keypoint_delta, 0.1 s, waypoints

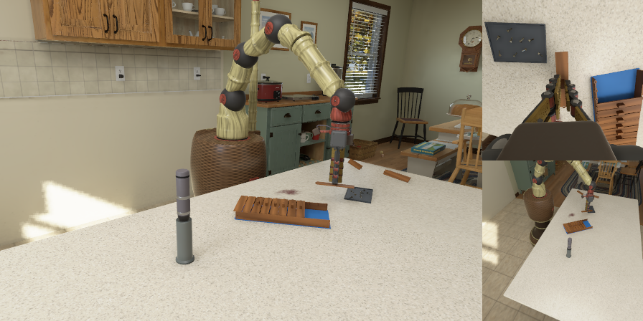R 347 379 1154, 1 100 0, -33 1 -94, 7. Base. Camera 474, 0 27 96, 100 -2 0

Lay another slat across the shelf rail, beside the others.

R457500451508500489492499510 B500500500
